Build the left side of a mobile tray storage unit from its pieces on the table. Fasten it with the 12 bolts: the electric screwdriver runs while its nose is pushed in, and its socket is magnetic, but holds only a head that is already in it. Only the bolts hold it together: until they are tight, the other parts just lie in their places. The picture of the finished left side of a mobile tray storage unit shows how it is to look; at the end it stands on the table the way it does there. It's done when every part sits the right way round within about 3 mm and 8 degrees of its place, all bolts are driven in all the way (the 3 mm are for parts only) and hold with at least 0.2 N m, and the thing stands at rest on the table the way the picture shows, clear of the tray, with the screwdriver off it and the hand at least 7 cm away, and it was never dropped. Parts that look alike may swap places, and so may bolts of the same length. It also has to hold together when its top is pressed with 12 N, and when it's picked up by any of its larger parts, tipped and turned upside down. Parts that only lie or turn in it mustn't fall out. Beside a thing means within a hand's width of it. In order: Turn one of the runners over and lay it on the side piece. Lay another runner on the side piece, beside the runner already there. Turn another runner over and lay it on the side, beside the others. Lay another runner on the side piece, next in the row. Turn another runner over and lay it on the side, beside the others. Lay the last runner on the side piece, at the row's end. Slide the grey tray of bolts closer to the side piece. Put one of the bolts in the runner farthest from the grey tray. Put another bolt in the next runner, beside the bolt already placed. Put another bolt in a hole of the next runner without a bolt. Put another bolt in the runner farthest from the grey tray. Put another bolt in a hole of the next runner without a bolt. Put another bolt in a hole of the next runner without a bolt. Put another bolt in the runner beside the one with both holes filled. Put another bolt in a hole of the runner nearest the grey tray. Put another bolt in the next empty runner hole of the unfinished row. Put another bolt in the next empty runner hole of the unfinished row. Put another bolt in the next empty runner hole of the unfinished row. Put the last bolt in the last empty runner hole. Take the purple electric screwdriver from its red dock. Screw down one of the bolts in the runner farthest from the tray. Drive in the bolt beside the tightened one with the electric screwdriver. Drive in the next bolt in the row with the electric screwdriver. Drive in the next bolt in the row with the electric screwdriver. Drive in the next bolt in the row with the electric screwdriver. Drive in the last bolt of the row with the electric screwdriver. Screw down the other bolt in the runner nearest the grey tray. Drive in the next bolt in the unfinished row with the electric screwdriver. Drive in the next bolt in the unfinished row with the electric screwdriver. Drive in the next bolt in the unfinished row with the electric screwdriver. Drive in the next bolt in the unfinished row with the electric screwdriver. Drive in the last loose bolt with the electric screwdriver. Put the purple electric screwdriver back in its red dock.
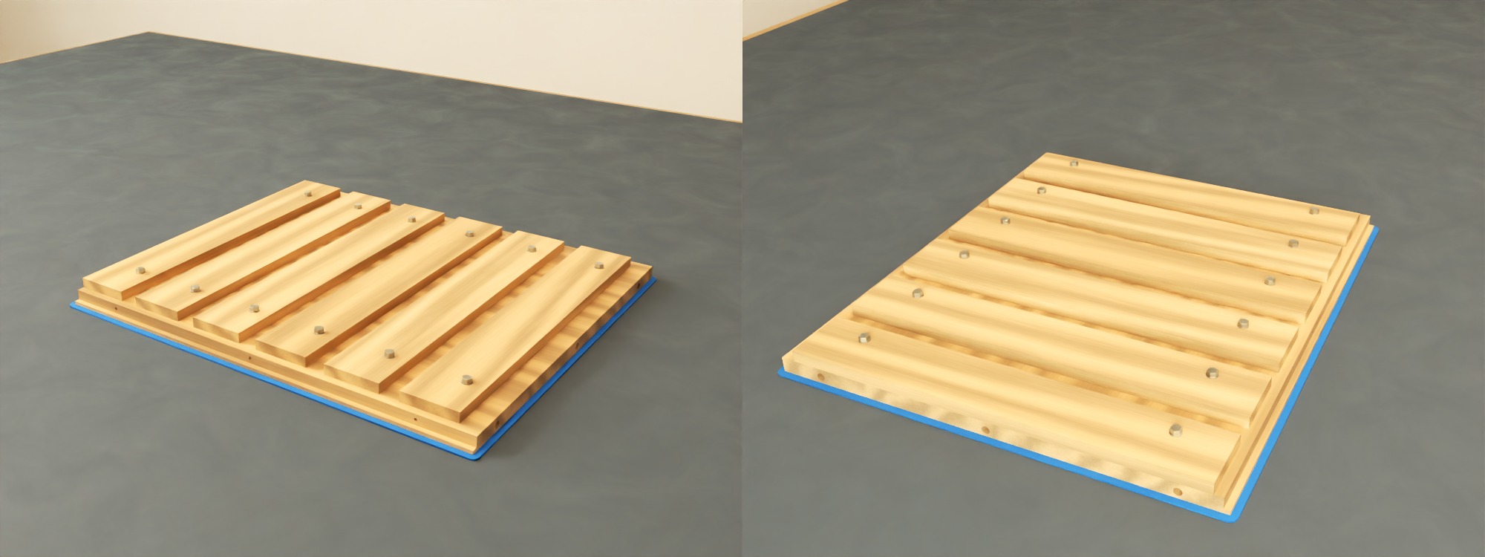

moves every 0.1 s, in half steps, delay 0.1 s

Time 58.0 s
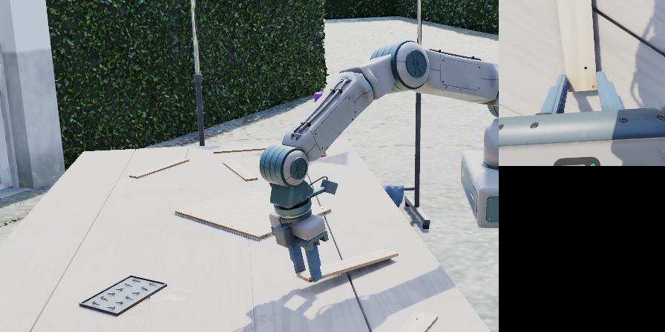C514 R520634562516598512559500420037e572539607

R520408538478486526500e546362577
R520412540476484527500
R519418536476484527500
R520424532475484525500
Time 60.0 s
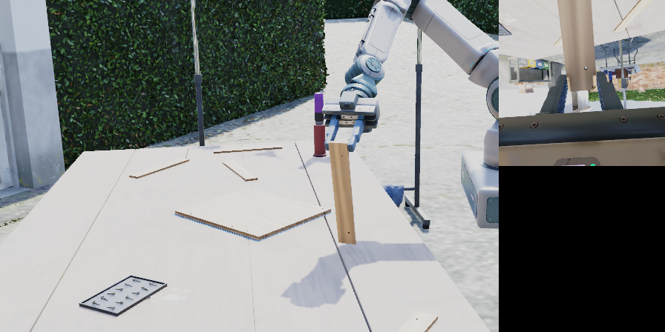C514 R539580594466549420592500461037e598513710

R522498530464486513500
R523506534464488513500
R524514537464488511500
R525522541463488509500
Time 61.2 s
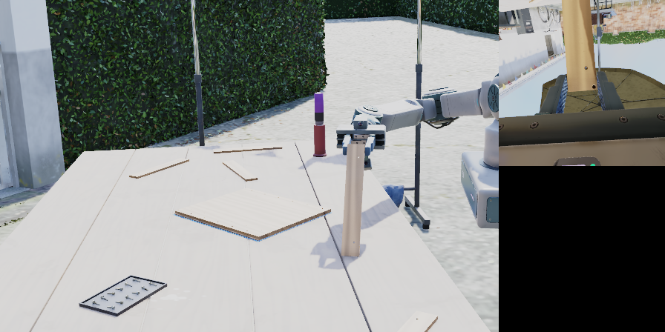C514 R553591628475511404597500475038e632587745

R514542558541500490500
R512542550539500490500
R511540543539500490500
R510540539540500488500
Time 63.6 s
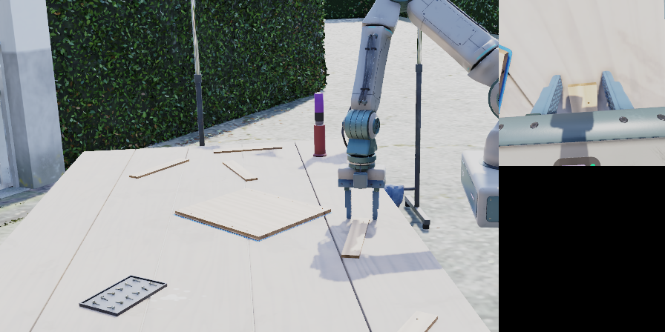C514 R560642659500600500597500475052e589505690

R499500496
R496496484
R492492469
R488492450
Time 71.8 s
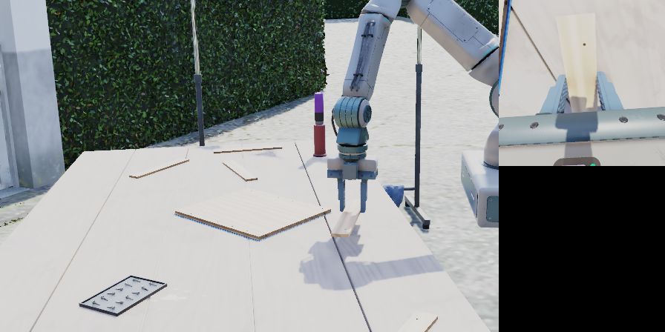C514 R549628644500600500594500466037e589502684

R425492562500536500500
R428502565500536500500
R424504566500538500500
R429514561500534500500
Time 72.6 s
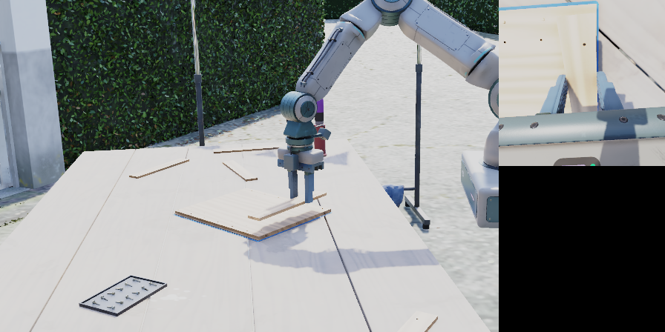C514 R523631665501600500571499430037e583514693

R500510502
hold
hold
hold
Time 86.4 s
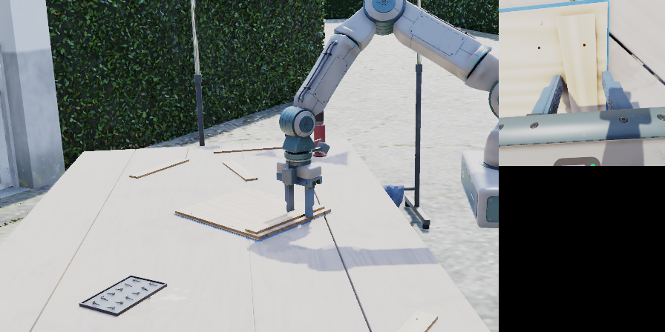C514 R522640666500600500570500429043e579519692

hold
R500484498
R502464493
R509442477500498500500e521466495
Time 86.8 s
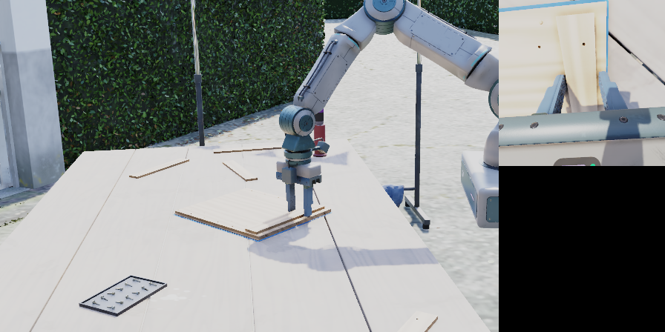C514 R522636666500600500570500428043e581517692

R516436455500498500515
R520448429500498500500
R523470410500496500500
R526488397
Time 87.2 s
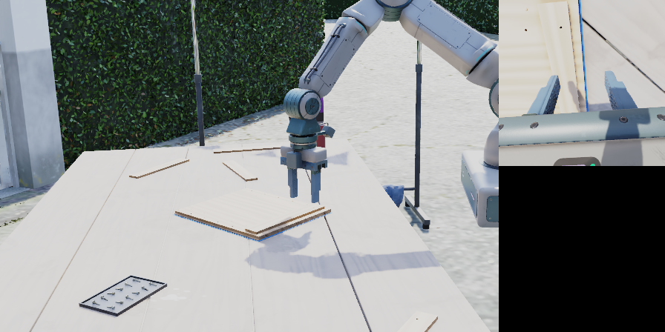C514 R526627656500600500571500429058e584510689

R529496392500496498500
R529494392500496500500e487492446
R529492394500494500500
R531494393
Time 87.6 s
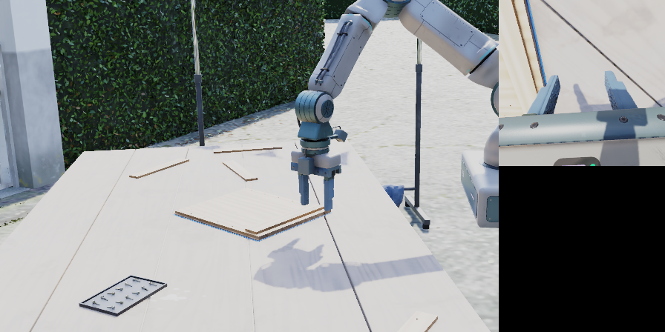C514 R531625634500600501573501432058e582507677

R533498393500496498500
R533500393500496500500
R530498396498496500500
R531498393498496500500
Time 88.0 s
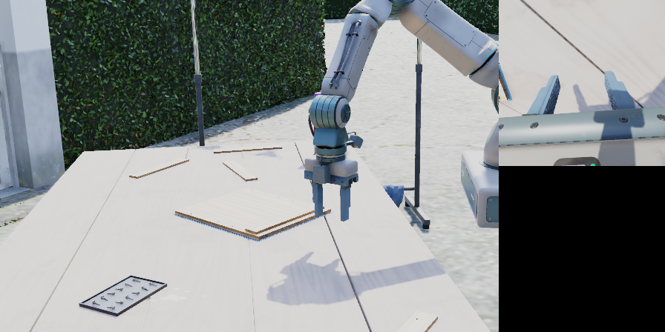C514 R538625613500600501575500434058e579506664

R531498393500494500500
R531498393e488514435
R529496394500496500500
R529498392498496499500
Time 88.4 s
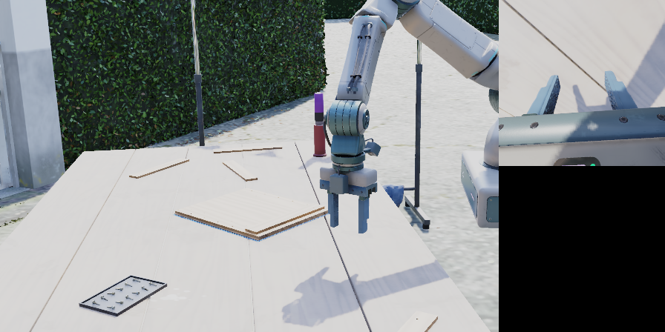C514 R544624591500600501577501436058e577507651

R530496389498496500500
R528496390500496500500
R523496393500496500500
R522496396500494500500
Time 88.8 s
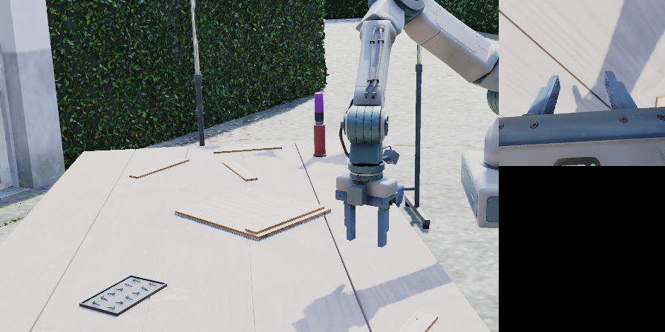C514 R550624569500600501579500438058e576511636

R526494397e500530432
R531496393498496500500
R533500393498496500500
R533502391500496500500
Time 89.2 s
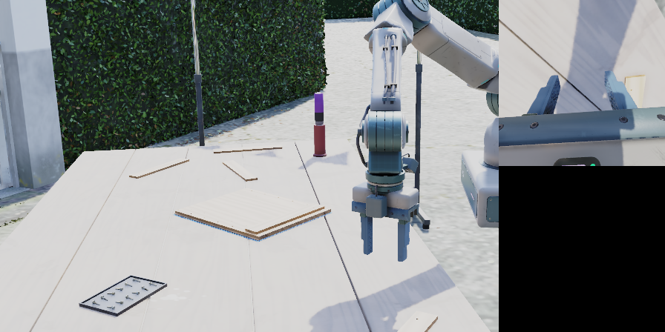C514 R555623548500600500581500441058e576517622

R533500391500496500500
R528500398500496500500
R525500409498496500500
R518498430498496500500
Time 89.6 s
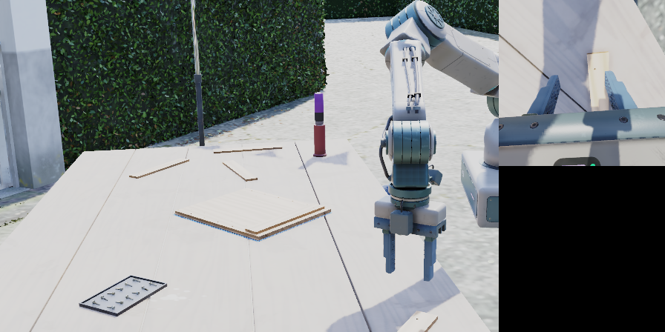C514 R561623527501600501582500443058e580525606

R512494450
R505494472
hold
hold
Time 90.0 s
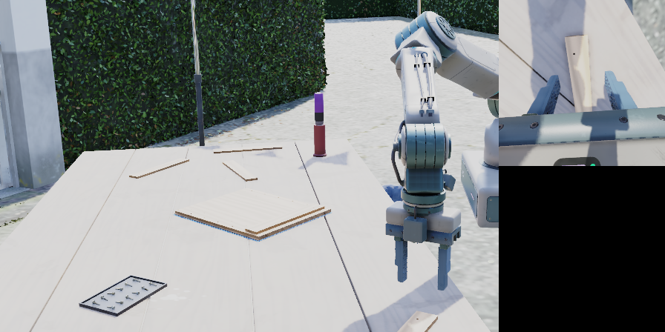C514 R564622518500600500583500444058e583530597

hold
hold
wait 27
R495508497
R489520488e495528489
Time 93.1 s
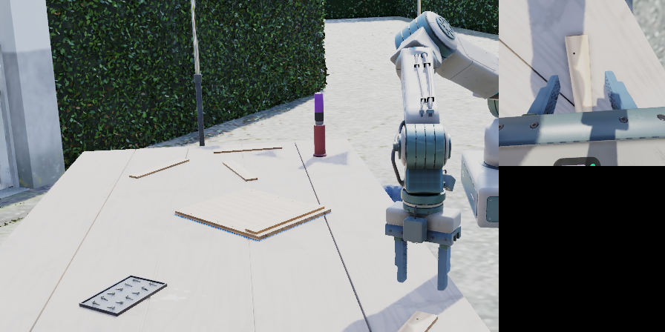C514 R563622518500600500583500444058e583530597

R480540478
R476560469
R474568469
R481564480
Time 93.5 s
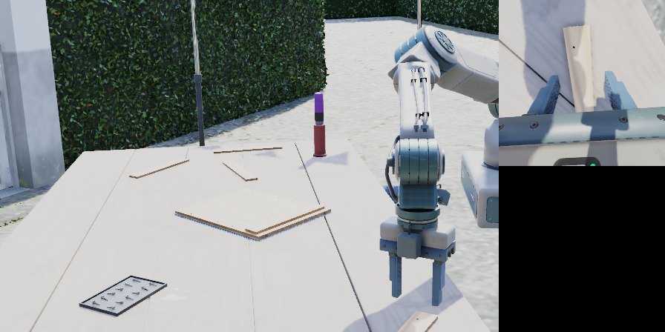C514 R560630514501600500583500444058e582539593

R487550491
R496538499
R498524500
hold
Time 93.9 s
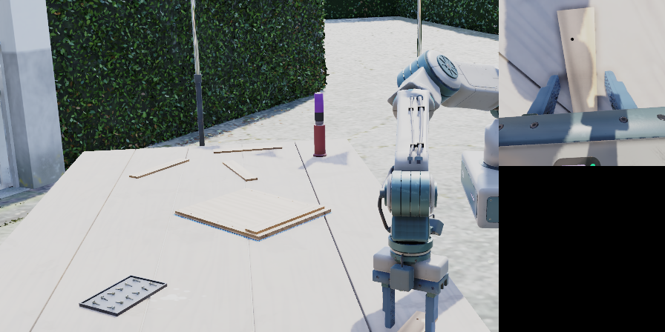C514 R557641511501600500583500444058e583549589

hold
hold
R500500500500500500460
R500500500500500500460
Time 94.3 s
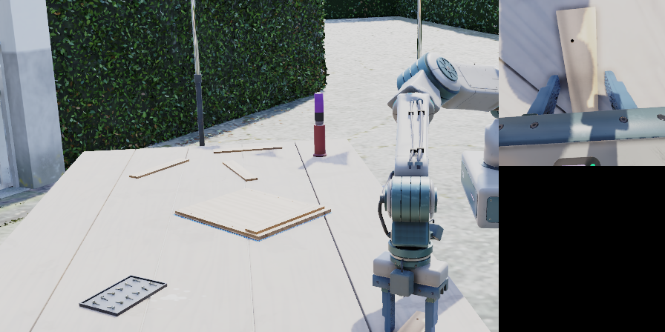C514 R557642511500600500583500444057e583549589

R500500500500500500460
R500500500500500500490
R500500500500500500490
R500500500500500500490
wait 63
R500498502
R500482502
R499462502500502500500
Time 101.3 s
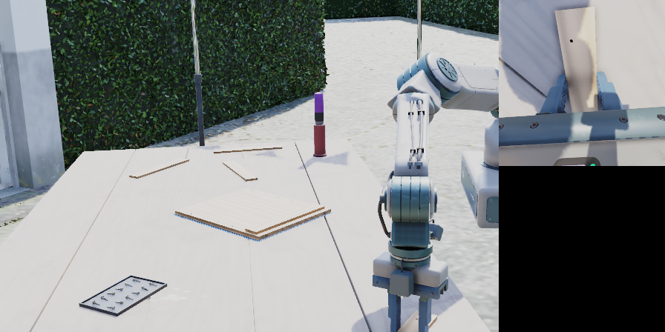C514 R557642511500600500583500444037e583549589

R493436514500510500500
R487426532500520500500e488442536
R480436550500530500500
R478462559500536500500
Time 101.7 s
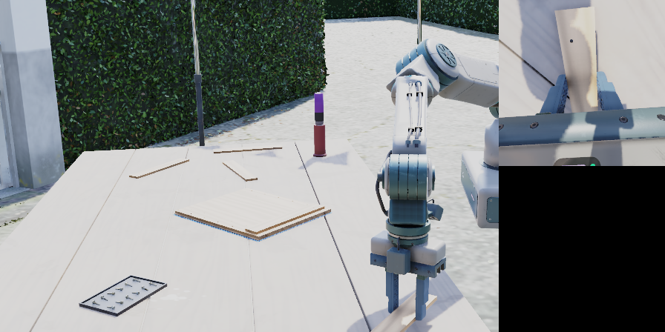C514 R556631514500600500579500439037e582541593

R476486560502540500500
R473494558502540500500
R474500560500540500500
R472502563500540500500
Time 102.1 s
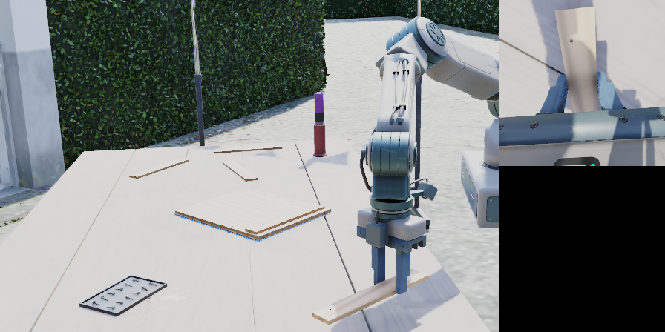C514 R551626526500600500560500420037e579532601

R475502564500540500500
R475500564500540500500
R477498563500540500500e490474542
R476498562500540500500
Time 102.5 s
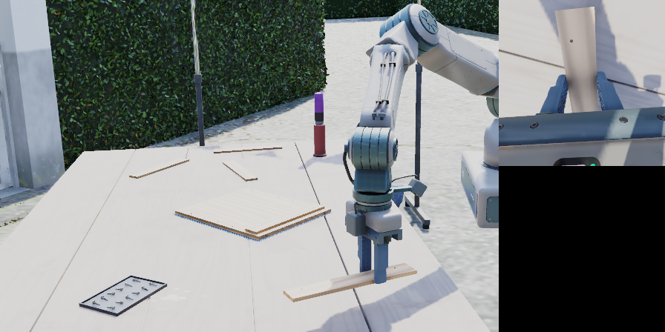C514 R546627539500600500536500407037e577526609

R475500564500540500500
R477500563500540500500
R477500563500540500500
R475502564500540500500
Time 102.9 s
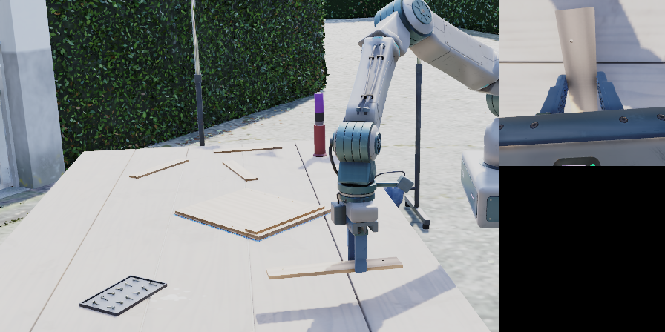C514 R541627551500600500508500400037e576521617

R475502564500540500500
R476502562500540500500
R476498562500540500500
R476496562502540500500
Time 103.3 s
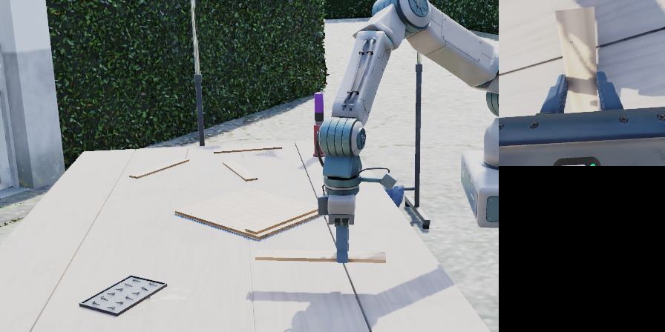C514 R535627566500600500476500403037e576516624

R477494563500540500500
R477496563500540500500
R477496563500540500500e498488533
R477498563500540500500
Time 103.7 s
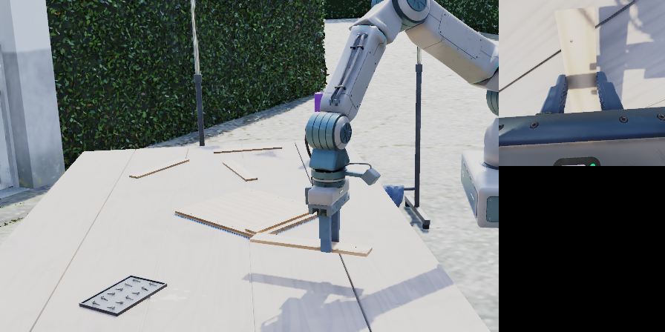C514 R531627577500600500453500412037e577513629

R476502562500540500500
R474502560500540500500
R474502562500540500500
R475500564500540500500
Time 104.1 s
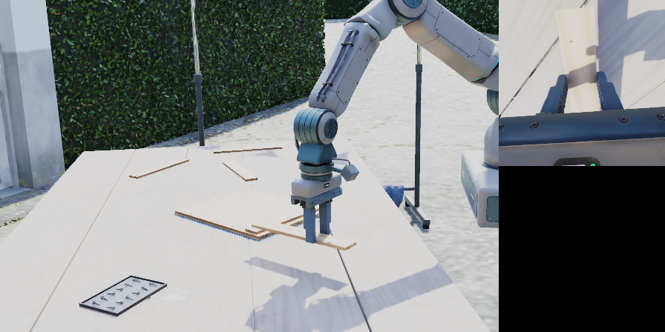C514 R526627589500600500430500428037e576511634

R475500566500540500500
R475498564500540500500
R475498564500540500500
R475498564502540500500
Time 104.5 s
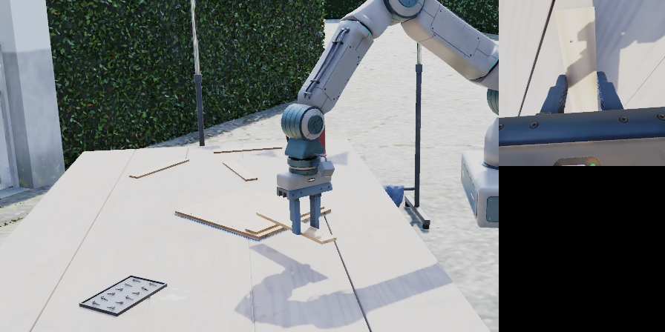C514 R522627602500600499413500450037e576510639

R474500562500540500500
R474500562500540500500
R476500560500540500500
R476498560502540500500
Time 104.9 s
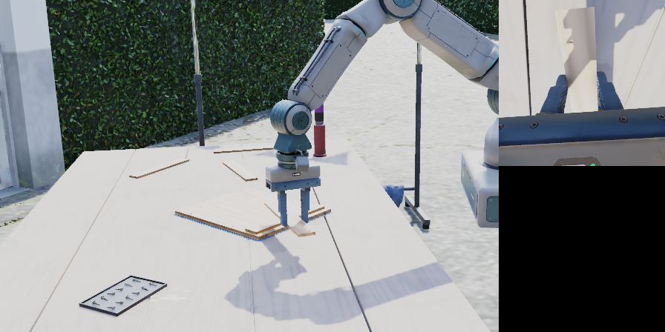C514 R516627614500600499403500477037e576510643

R474500562502540501500e494504526
R473500564500540502500
R473500564500540500500
R473500564500540500500
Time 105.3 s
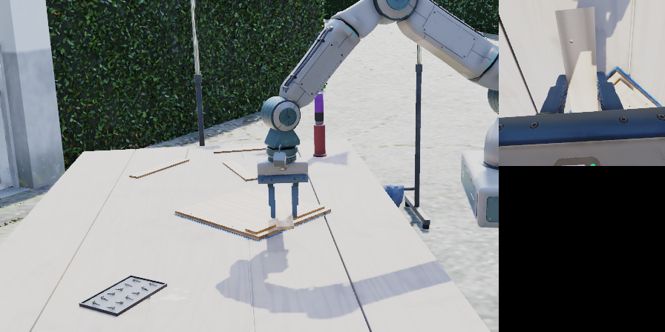C514 R511627627500600500400500505037e575511648

R475502564500540500500
R479502565500540500500
R479500563500540500500
R477500563500540502500
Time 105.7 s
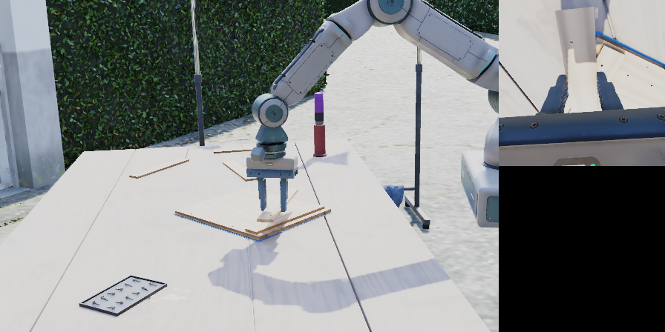C514 R506627641500600500407500536037e573513653

R476500562500540502500
R478500559500538500500
R479508557500536500500
R482518552500534500500
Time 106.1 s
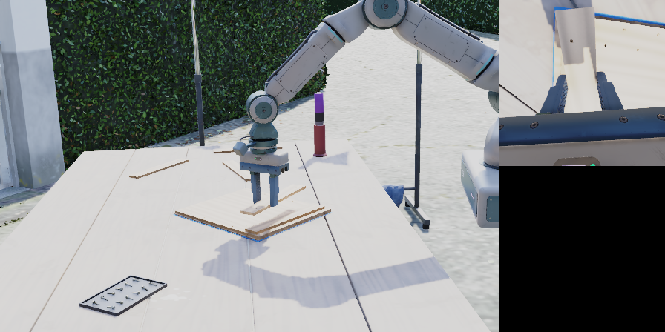C514 R502627652500600500418500557037e571515656

R486528536500524500500
R490532519500514500500
R496524507
hold
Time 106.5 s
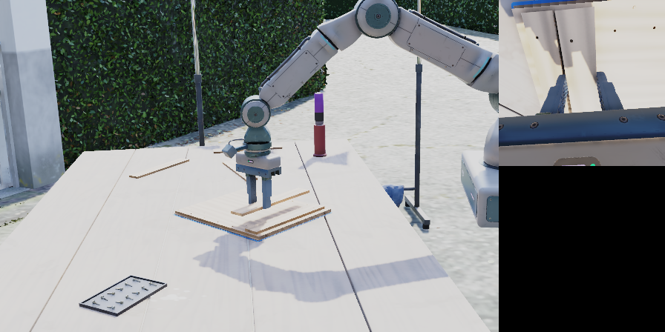C514 R499632659500600499429500571037e568520658

R500500500
hold
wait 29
R500502500
R500512500
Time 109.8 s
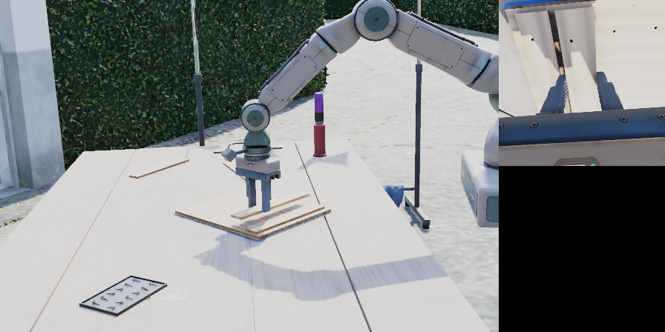C514 R498633660500600500430500571037e568521658

R500522498
R500524498
R498520499
R498514500
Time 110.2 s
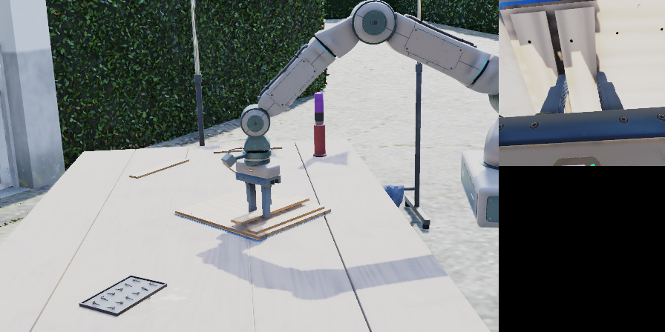C514 R498637659500600500430500571037e567523658

R498510500
hold
R498502500
R500502502
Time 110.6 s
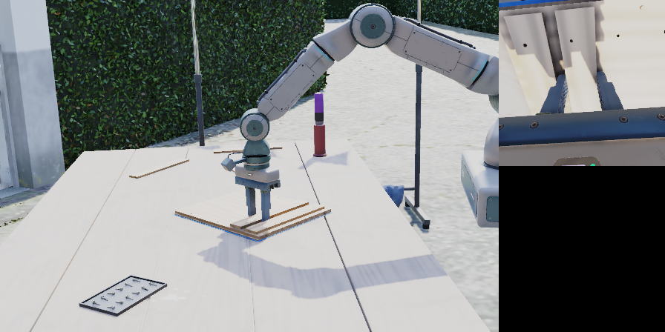C514 R498639659500600500430500571037e566525658

hold
R502502500
R501502498500502500500
R500500498500500500500
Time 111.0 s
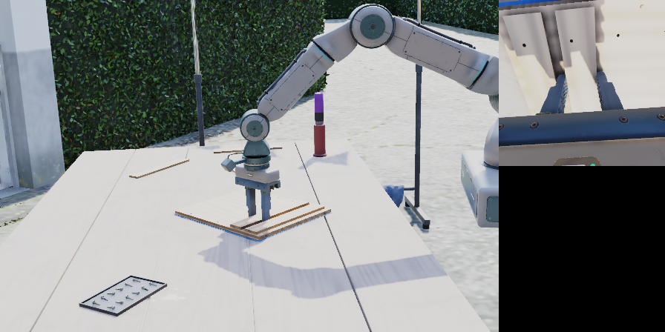C514 R498639659500600500430500571037e566525658

hold
R500502500
R500504500
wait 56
R500502500
R502502500500500500514
R502502500500500500506
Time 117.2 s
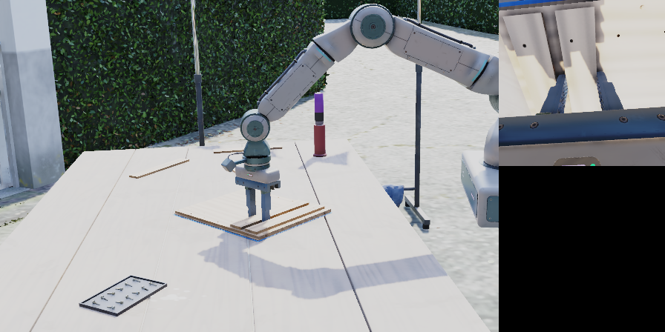C514 R498639659500600500430500571037e566525658

hold
hold
R500494500
R500482500
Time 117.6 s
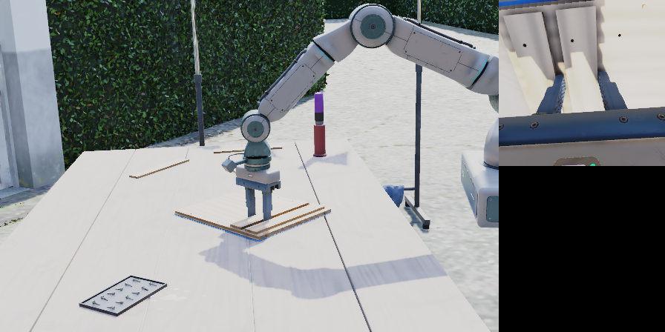C514 R498640659500600500430500571043e566525658

R500464500
R502446500
R502432500e522462507
R500424500
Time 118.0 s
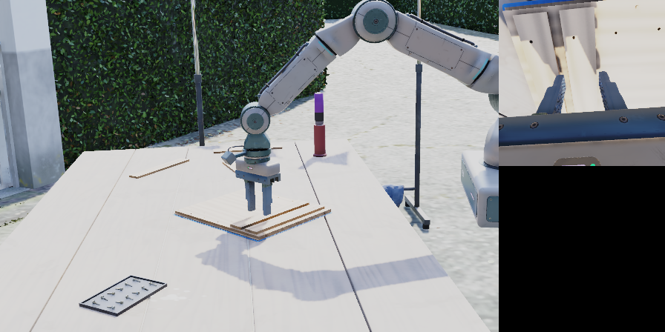C514 R498633659500600500430500571043e568521657

R497428503
R497444503
R499462502
R500482502
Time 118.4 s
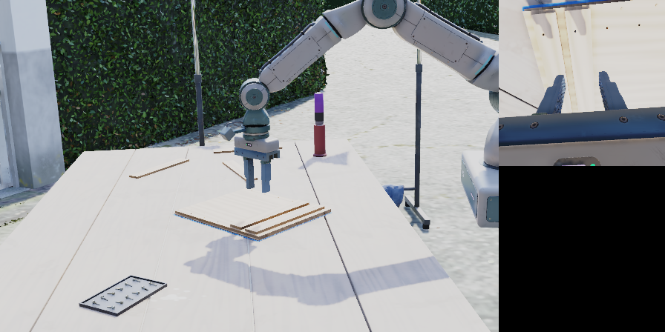C514 R498619659499600500430500571043e572514658

R500494500
hold
hold
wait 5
R501500506 B501500493
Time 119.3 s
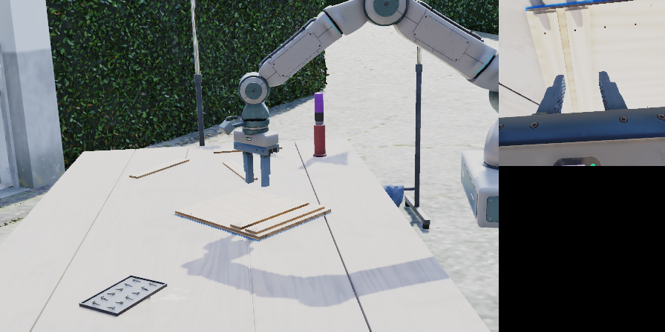C514 R498617659500600500430500571043e573513658

R501500522500504500500 B504500479
R503500553500510500500 B507500460
R508502581500514500500 B510500443
R516500589498514500500 B512499432
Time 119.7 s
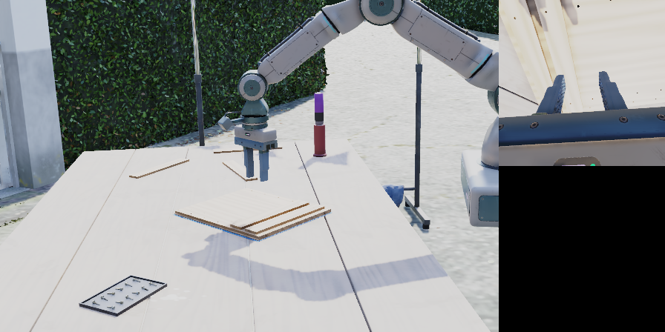C514 R498617677500600500438500579043e572513664

R519498576498514500500 B513499426
R515500554500510500500 B513499424
R511500528 B513499427
R503500505 B512499434
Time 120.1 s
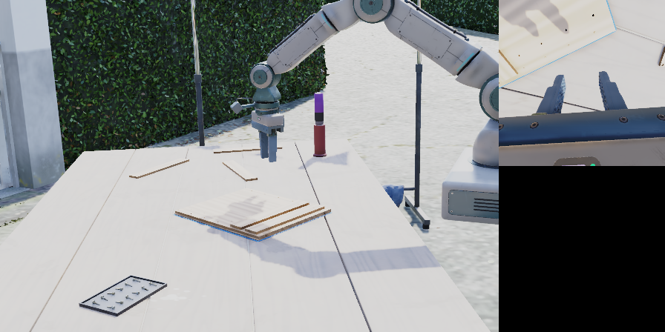C514 R508617725500600500463500593043e575513690

R492500483500498500500 B510499445
R478500462500494500500 B507500459
R467498442500488500500 B504500477
R460498430500486500500 B505500490
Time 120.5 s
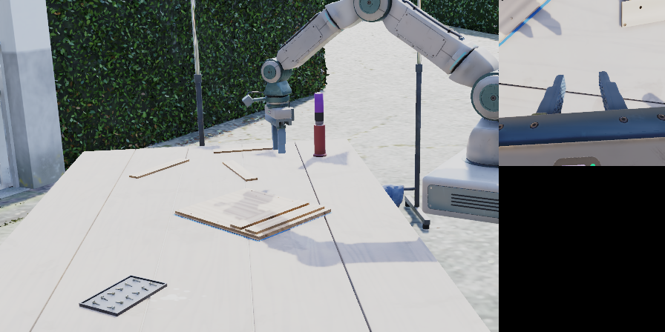C514 R514617744500600500474500597043e578513704

R463500433500486500500e486500475 B513500492
R476500461 B528499484
R497504503500500500500 B544499473
R512502530500506500500 B555498465
